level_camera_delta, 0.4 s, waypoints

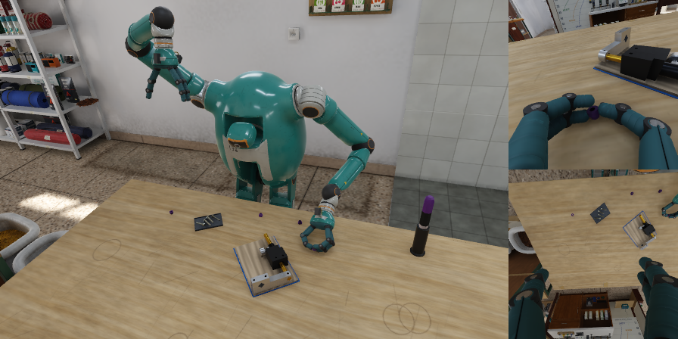R -322 363 1085, -10 96 -25, 92 0 -38, 126, tips 0 -75 146, 12 74 147, -12 74 147. L 133 885 859, -40 43 -81, -84 18 51, 7, tips 0 15 130, 12 -7 130, -12 -13 131. Base. Camera 906, -5 53 85, 100 9 0

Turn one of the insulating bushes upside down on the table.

R500501499500500500500 L501503499491493504497t500499499i500500500m500502499 B500500500
